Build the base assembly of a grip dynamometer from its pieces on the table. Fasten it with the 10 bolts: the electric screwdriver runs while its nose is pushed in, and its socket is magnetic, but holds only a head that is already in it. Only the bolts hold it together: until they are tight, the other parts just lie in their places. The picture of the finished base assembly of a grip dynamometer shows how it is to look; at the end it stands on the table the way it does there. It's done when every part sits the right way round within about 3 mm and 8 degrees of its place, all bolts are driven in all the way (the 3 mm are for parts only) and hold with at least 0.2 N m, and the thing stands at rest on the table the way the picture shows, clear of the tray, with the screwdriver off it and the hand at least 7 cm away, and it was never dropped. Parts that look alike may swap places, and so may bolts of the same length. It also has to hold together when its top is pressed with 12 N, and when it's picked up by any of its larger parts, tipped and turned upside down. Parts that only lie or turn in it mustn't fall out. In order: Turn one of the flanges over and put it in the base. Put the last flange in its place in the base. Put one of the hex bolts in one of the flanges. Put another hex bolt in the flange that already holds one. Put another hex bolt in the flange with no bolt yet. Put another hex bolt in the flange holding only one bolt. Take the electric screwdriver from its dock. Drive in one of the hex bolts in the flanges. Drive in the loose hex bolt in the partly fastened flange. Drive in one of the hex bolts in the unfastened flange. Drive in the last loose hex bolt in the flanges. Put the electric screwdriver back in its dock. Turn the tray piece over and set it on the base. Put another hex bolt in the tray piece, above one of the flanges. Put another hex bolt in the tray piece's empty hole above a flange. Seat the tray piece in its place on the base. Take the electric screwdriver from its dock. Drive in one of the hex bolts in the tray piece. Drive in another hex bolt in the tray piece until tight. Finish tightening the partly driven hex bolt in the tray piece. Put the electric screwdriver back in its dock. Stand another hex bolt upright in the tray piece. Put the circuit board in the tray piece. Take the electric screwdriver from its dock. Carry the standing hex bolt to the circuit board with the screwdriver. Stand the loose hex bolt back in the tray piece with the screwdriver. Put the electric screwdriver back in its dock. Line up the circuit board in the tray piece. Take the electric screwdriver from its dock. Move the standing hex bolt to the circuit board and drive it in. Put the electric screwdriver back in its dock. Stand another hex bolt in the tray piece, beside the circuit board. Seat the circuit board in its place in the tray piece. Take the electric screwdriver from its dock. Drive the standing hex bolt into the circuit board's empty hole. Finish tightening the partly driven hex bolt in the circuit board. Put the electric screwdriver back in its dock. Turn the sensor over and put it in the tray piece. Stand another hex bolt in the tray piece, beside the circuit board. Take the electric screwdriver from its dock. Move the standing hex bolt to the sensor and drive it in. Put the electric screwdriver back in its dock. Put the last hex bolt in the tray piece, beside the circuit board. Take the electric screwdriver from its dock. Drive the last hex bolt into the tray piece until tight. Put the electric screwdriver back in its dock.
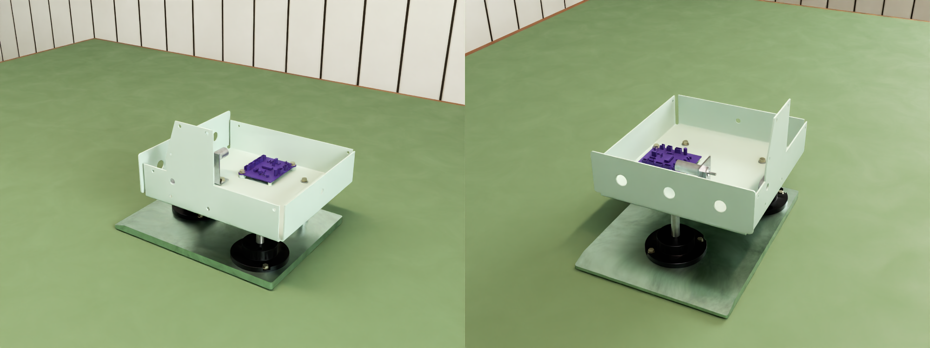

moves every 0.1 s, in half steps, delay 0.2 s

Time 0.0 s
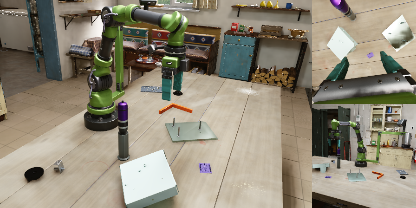C524 R517582448500600499540501591094e461526502

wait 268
R497494499
R491482495499498503500
R472488486500496509500
R448518475500494515500
R428546466501490522496
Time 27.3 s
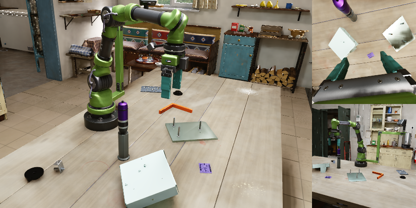C524 R515580447497600499539502592094e461526502

R419556463501488523500
R412556464500488526495
R408550464500488526505
R403542461501488528500
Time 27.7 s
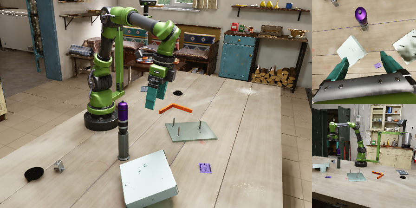C524 R498591439481598499531507595089e460527500

R396532462502488530500
R392522466504486529496
R389514470505486531500
R389514476505488531495
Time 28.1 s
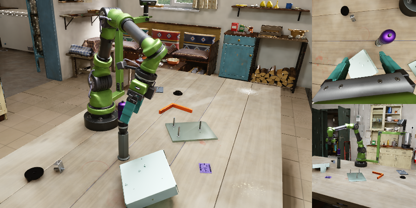C524 R476598432461592497520511597089e459527498

R391518480505488531505
R394526481506488530500
R400538485506490528500
R406552489507492525500
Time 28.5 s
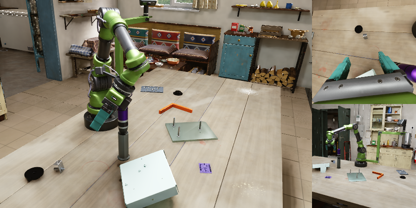C524 R453602427442582497508510599084e458527496

R416564493506492524500
R424574496505492522503
R433582501504492520500
R437586501505494517496
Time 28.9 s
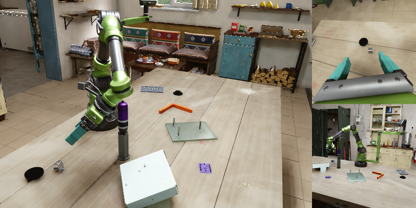C524 R433617425428569496500506600087e459531489

R441586499505494517500
R443580499505494515500
R447572499505496515506
R454558500503496512500e504540455
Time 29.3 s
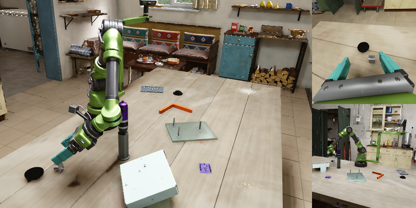C524 R420635425420560496496501600083e463539478

R463540501
R474522500501500502500
R489508500
R497502499
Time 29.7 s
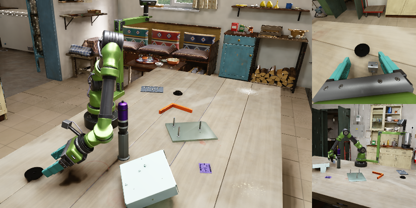C524 R413643425418556496495500600083e464546470

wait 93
R500500500500500500497
R490506498500498500507
R476514495500496500504
R461522491500494500500
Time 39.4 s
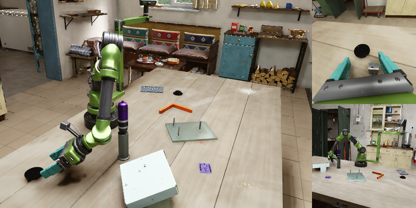C524 R412643425418557495494500600083e464546470

R451526488500492500500
R453526492500494500490
R463520496499498498494
R480512498
